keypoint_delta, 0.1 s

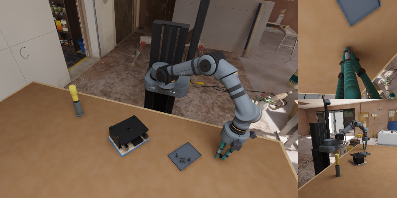R 411 680 432, 1 100 0, -71 1 70, 21. Base. Camera 704, 5 63 78, 100 -8 0

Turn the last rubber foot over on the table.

R489503496514499508520501502 B500500500
